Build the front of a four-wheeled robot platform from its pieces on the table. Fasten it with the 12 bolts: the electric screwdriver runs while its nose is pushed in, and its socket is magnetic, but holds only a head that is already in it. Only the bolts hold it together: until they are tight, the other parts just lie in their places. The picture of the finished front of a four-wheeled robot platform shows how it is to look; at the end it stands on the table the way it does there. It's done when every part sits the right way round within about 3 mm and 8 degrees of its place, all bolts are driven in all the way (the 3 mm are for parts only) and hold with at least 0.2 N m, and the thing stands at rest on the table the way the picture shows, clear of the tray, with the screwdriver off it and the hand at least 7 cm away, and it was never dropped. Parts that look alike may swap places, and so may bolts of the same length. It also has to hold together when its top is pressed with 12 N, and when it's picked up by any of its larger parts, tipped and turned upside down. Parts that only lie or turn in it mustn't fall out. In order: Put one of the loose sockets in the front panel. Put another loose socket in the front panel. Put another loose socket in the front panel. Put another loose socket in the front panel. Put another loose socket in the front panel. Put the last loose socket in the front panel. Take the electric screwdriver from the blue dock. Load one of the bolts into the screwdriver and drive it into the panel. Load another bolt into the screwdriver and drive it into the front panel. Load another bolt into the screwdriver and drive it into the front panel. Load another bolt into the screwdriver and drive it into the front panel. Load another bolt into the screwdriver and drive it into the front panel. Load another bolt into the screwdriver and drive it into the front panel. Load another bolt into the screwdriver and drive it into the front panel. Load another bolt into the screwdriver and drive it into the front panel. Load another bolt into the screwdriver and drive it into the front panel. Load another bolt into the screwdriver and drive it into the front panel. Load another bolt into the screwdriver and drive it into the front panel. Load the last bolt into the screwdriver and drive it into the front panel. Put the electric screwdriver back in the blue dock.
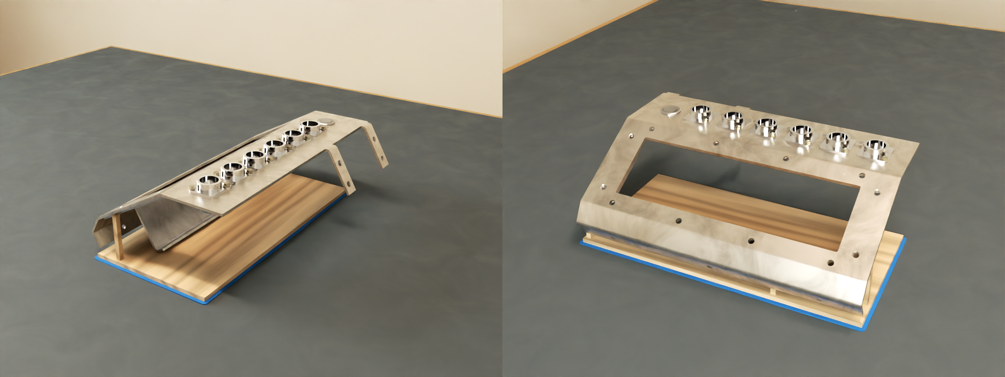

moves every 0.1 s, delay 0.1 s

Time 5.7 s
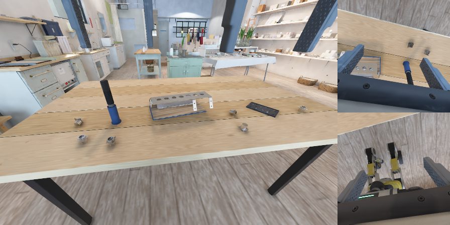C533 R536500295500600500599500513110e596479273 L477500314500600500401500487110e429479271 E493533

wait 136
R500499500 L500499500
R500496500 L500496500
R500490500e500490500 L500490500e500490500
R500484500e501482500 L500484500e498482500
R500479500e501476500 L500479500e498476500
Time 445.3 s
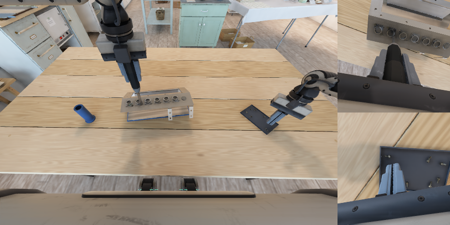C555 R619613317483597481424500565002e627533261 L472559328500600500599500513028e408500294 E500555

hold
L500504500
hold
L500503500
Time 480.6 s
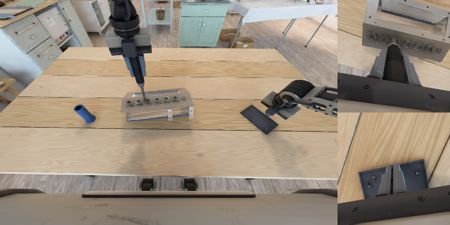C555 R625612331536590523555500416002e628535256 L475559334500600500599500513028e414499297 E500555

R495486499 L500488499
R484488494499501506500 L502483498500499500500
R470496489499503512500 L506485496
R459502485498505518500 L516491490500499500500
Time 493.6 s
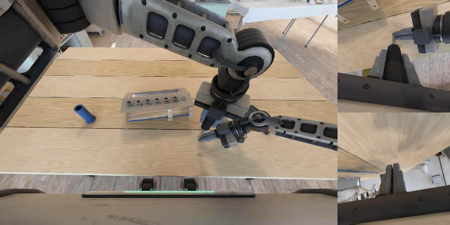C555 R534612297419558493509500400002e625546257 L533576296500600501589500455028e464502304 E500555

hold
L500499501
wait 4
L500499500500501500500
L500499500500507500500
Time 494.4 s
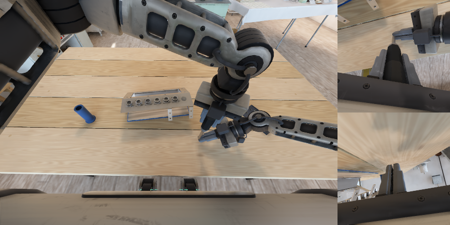C555 R534612297419558493509500400002e625546257 L533576297500600500589500455028e463502304 E500555

L500499500500513500500
L500499500500517500500
L500499499500518500500
L500499500500518500500
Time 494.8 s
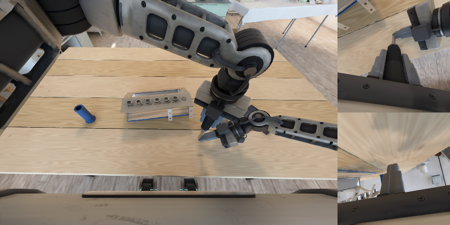C555 R534612297419558493509500400000e625546258 L533576297500600500579500438028e463504304 E500555

R500500500500500500500 L501499500500517500500
L501499500500517500500
L500500499500517500500
L500500499500511500500
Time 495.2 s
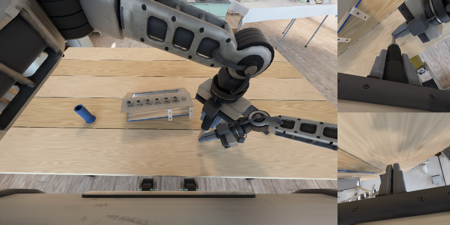C555 R534612296419558492509500400002e625546258 L533576296500600500563500422028e463505305 E500555

L500499499500504500500
hold
L500500500
L500500500
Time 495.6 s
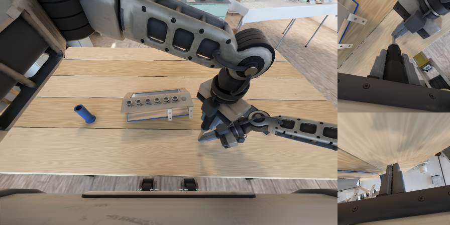C555 R534612296419558492509500400000e625546258 L533576296500600500555500416028e463505305 E500555

hold
hold
hold
hold
hold
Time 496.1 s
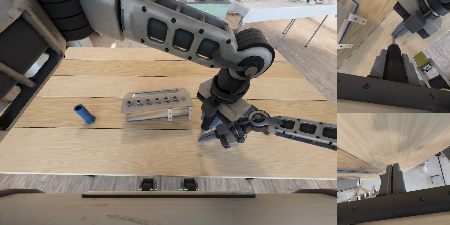C555 R534612296419558492509500400001e625546258 L533576296500600500555500416028e463505305 E500555

L500499499499494500500
L500499499499485499500
L500499499499479499500
L500499500499478499500
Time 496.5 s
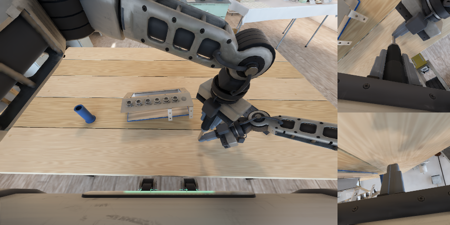C555 R534612296419558492510500400000e625546258 L533576296500600500566500425028e463504305 E500555

L500499500499478500500
L500499499499479500500
L500499499499485500500
hold
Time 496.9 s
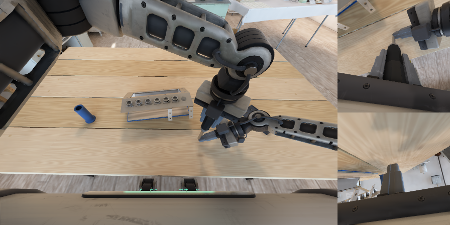C555 R534612296419558492510500400000e625546258 L533576296500600500585500447028e463503304 E500555

hold
hold
hold
hold
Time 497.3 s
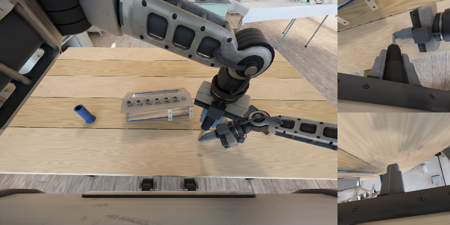C555 R534612296419558492509500400000e625546258 L533576296500600500588500452028e464503304 E500555

hold
hold
hold
hold
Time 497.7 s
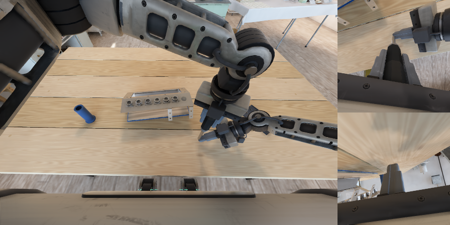C555 R534612296419558492509500400000e625546258 L533576296500600500588500452028e464503304 E500555

hold
hold
hold
hold
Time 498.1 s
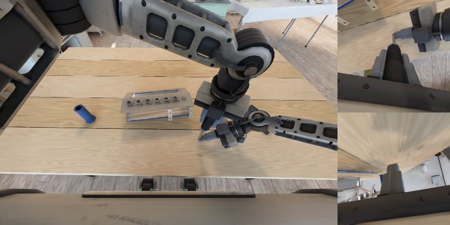C555 R534612296419558492510500400000e625546258 L533576296500600500587500451028e463503304 E500555

hold
hold
R500500501500500500514
hold
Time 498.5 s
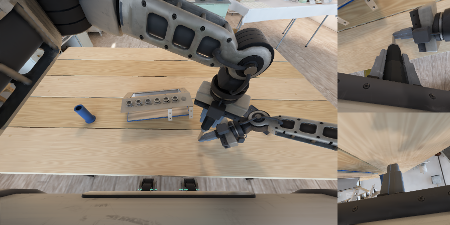C555 R534612296419558492509500400000e625546258 L533576296500600500587500452028e464503304 E500555

hold
hold
R502500499 L500498500
R510500499 L500494500500499500500
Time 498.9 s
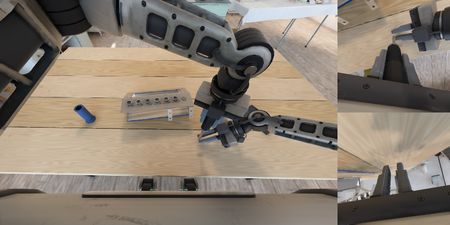C555 R534612297419558492510500400014e625546258 L533576296500600499587499452028e463503304 E500555

R519500500500500499495 L500489500501498500500
R528500501499501499500 L500484500501497500500
R534499503498502498500 L500478500500497500500
R540498506494505493500 L499470500500495500500
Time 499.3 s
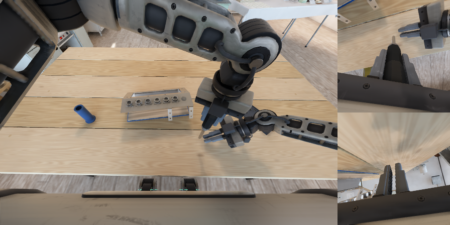C555 R543612297419559493508499400008e628542253 L533571296500600500589500454028e462500303 E500555

R543497507490508487500 L497463501500493500500
R546496508488512483500 L490461506500490500500
R547496507486514480500 L481464513500487500500
R546497507486516479500 L470476520500486500500
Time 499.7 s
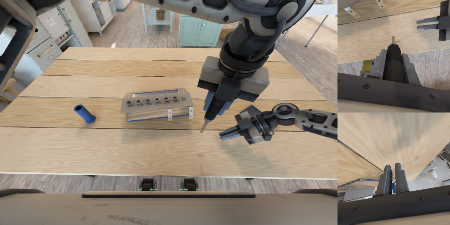C555 R559611300429570493496487401008e630536250 L531558297500600500593500463028e459494302 E500555

R544498507487518479500 L463489525500486500500
R544498507489519479500 L459497527500487501500
R544498507490519479500 L459500527500487501500
R545496506492520479500 L459501527500487500500
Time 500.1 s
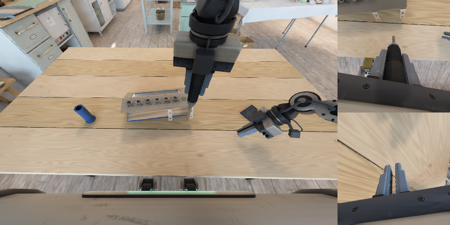C555 R581609303455589494461474412008e631530246 L514551308500600500599500485028e440491301 E500555

R545495506493521479500 L458501528500488500500
R546494506495521479500 L458500527500489500500
R547495505497520480500 L459499525500490501500
R545495505498518482500 L463499523500491501500
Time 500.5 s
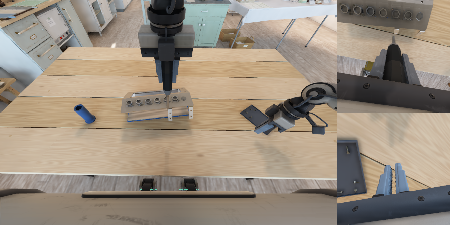C555 R601607306483598495430484431008e632528244 L496552320501600500600499503028e425493299 E500555

R540497505499515485500 L469500521500493500500e480502492
R532505505500511489500 L476502516500495500500
R522512503500507493500 L483502511
R511516501500503497500 L491505506
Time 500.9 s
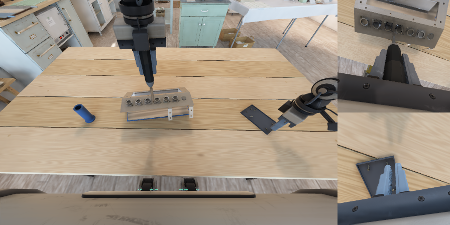C555 R616606308500600496416498446008e632527244 L485551327500600500599500512028e419493297 E500555

R504516500 L497508502500499500500
R501510500 L500506500
L501503500
L500501499
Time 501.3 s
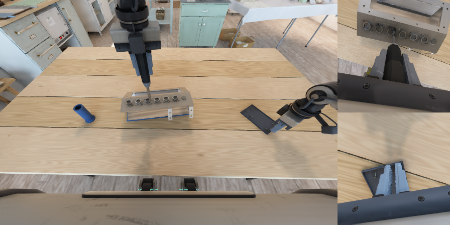C555 R619612308503600495415500448008e631529245 L482554329500600500599500513028e418495297 E500555

hold
L500500500
hold
L500499500
hold
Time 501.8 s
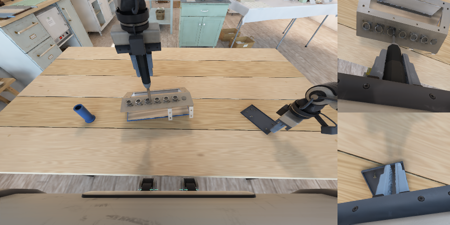C555 R619612308503600496415500448008e631529245 L482555329500600500599500513028e418495297 E500555

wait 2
L500500500
hold
L499501500
L499502499
L500503499
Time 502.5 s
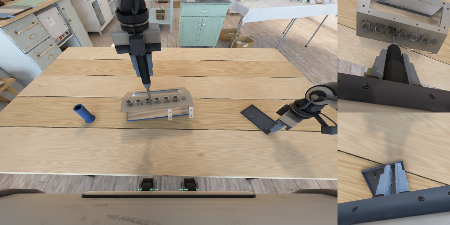C555 R619612308503600496415500448008e631529245 L482555329500600500599500513028e417496297 E500555

L500502500
L500503500
hold
hold
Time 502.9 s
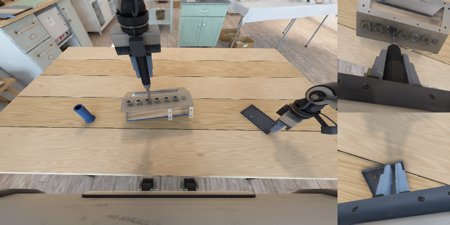C555 R619612308503600496415500448008e631529245 L482556329500600500599500513028e417496297 E500555

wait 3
L500501500
L500499501
L500498501
hold
L501499500
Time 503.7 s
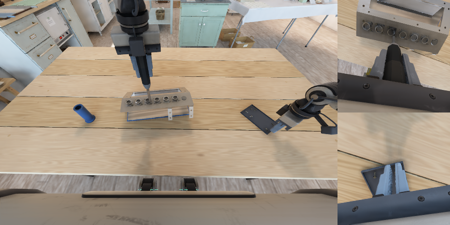C555 R619612308503600495415500448008e631529245 L482556329500600500599500514028e417496297 E500555

L501501500
L500503499
hold
hold
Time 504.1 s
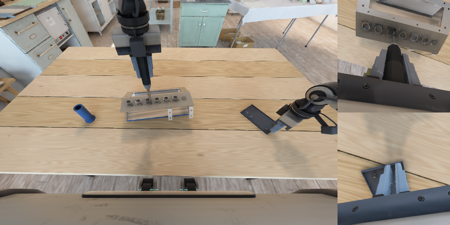C555 R619612308503600496415500448008e631529245 L482556329500600500599500513028e417496297 E500555

L500499500
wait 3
L500500500
hold
L500501500
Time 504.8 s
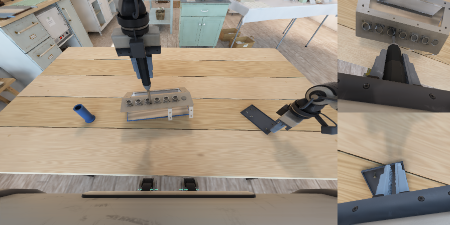C555 R619612308503600496415500448008e631529245 L482557329500600500599500513028e417496298 E500555

L500501500
L500501500
L500501500500501500500
hold
hold
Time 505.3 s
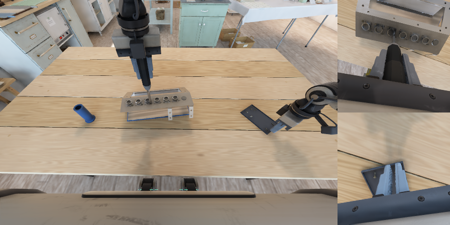C555 R619612308503600496415500448008e631529245 L482557329500600500599500513028e417496298 E500555

hold
hold
L500500500
L500499500
hold
hold
L500500501
L500501501
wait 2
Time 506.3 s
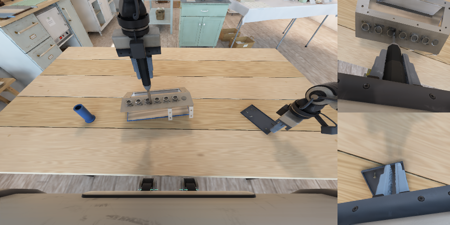C555 R619612308503600496415500448008e631529245 L482557329500600500599500513028e417497298 E500555

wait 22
L500501500
L500502499
L500503499
L500505499
L500506500
hold
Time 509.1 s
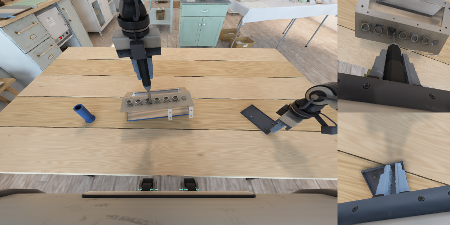C555 R619612308503600496415500448008e631529246 L482558329500600500599500513028e417497298 E500555

hold
R499501501498500498500 L500504500
R499502502495500497500
R499503502492499495500
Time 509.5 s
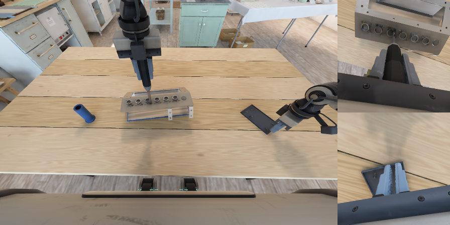C555 R619612308504600495415500448008e631530246 L482558329500600500599500513028e417497298 E500555

R500504501490499494500 L500504499
R500504501488498492500
R500504501488498492500
R499503502489499493500 L500504500
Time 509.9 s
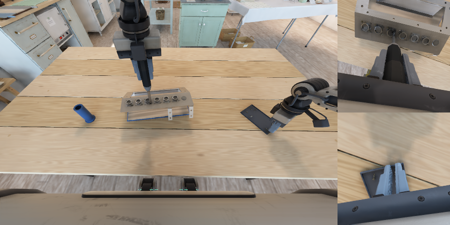C555 R618614309512597481416500446008e629535254 L482558329500600501599500513028e417497298 E500555

R499502501490499493500
R499501501492499495500
R500502502495499497500 L500504499
R500503501 L500504500
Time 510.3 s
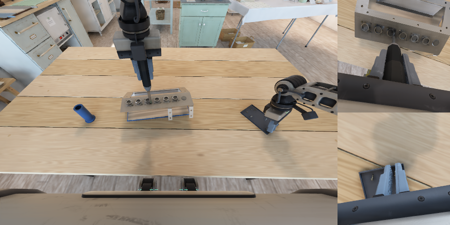C555 R618615309522592466417500445008e625540263 L482558329500600500599500513028e417497298 E500555

R500503500499500499500
R500504499 L500504500
R500504500
R500504500 L500504500
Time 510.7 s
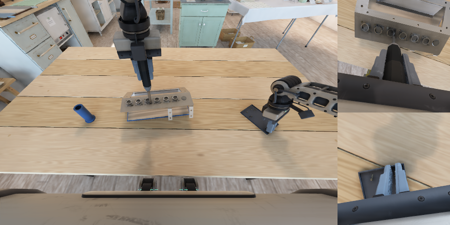C555 R618616309523591465417500445008e624540264 L482559329500600500599500513028e417497298 E500555

R500504501
L500504500
hold
R499503500500500500492 L500505500
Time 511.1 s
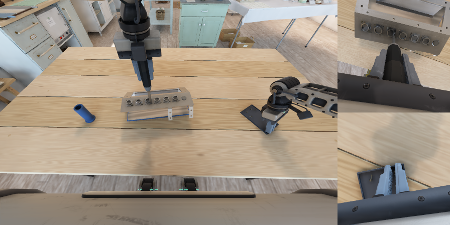C555 R618617309524591465417500445008e624541264 L482559329500600500599500513028e418497298 E500555

hold
hold
hold
hold
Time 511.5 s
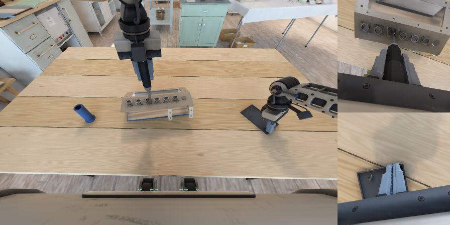C555 R618617309524591465417501445002e624541264 L482559329500600500599500513028e417497298 E500555

hold
hold
hold
R500502501 L500504499
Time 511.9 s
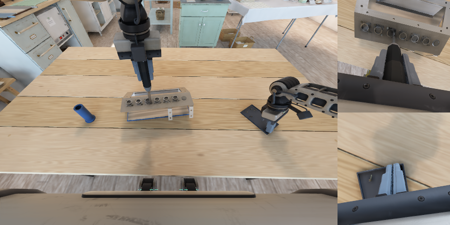C555 R618617309524591465417501445002e624541264 L482559329500600500599500513028e417497298 E500555

R500497500
R501491500
R501487500
R500488500
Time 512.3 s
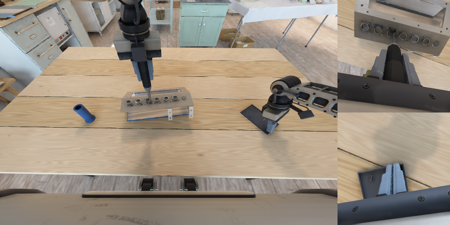C555 R618615309524591465417500445002e624540264 L482559329500600500599500514028e417497298 E500555

L500504500
hold
R500500501
hold
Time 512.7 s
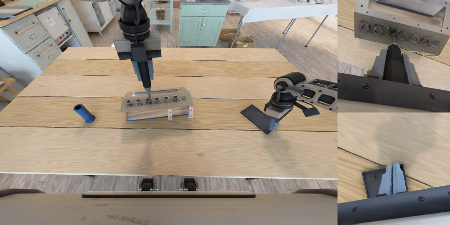C555 R618612309524591465417500445002e625539263 L482559329500600500599500513028e417497298 E500555

L500502500
L500500500
L500499500
L500499500500500500500
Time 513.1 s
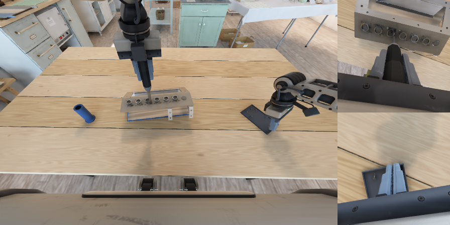C555 R618612309524591465417500445002e625539263 L482559329500600500599500513028e417497298 E500555

hold
hold
L500500500
hold
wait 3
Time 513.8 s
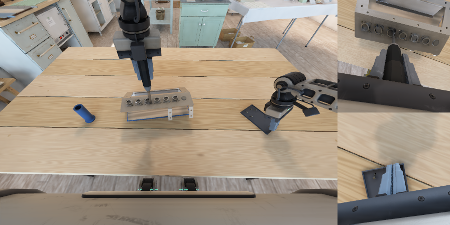C555 R618612309524591465417500445002e625539263 L482558329500600500599500513028e417497298 E500555

hold
hold
hold
hold
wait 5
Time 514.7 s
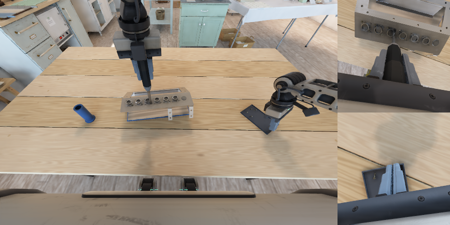C555 R618612309524591465417500445002e625539263 L482558329500600500599500513028e417497298 E500555

hold
hold
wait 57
R497494499500499501500
R493486499500499502500
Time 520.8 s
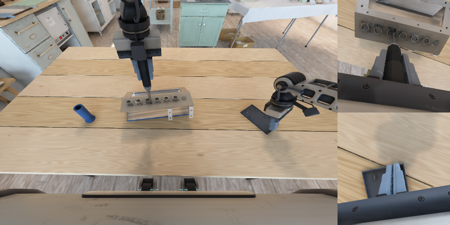C555 R618612309524591465417500445002e625539263 L482558329500600500599500513028e417497298 E500555

R483488498500496507500 L500495500500499500500
R471497495499493514500 L501489500
R461504493500489521500 L503484498500498500500
R456505492501487526500 L507486495500497500500
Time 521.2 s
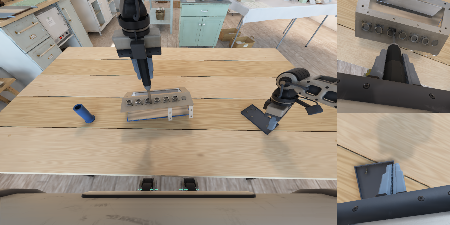C555 R611608308516593466421491440002e626537261 L483557329500600500599500514028e418496298 E500555

R455505492503485528500 L515490490500495500500
R456504493505485529500 L525495484500494500500
R457503493507485529500 L534498479500493500500
R457502494509486528500 L541499475500491500500
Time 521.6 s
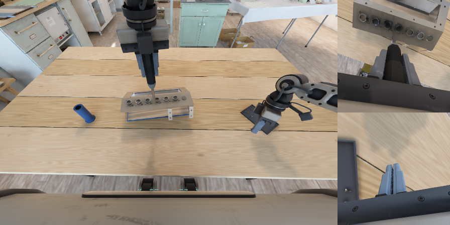C555 R592610305485594470444467424002e627538258 L489553325500600500598500520028e422493298 E500555

R458502494512486527500 L544499471500489500500
R459502494513486527500 L545499470500488500500
R459502494515487527500 L544499470500488500500e540488499
R458501494516488526500 L544498471500488500500
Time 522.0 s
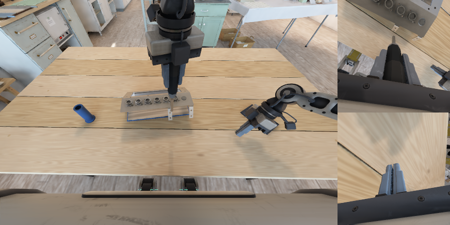C555 R574611302454586477477464410002e628538254 L507553313500600500594500535028e437489300 E500555

R456500494518489525500 L543499472500488500500
R455500494518491523500 L543501473500488499500
R457501494517493520500e497510500 L536512477500488499500
R462501494515495516500 L526526483500489500500
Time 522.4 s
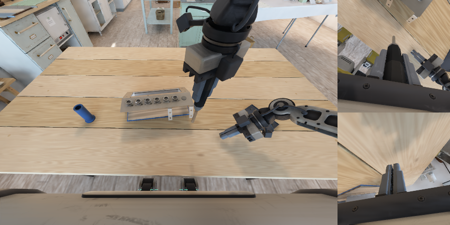C555 R555611299428569487502484401002e628541251 L526553301499600500586500551028e455486298 E500555

R467500495510497510500 L514534491500491500500
R470500496504498504500 L505533497500494499500
R474500497 L500525500500496499500
R478500498 L500517501
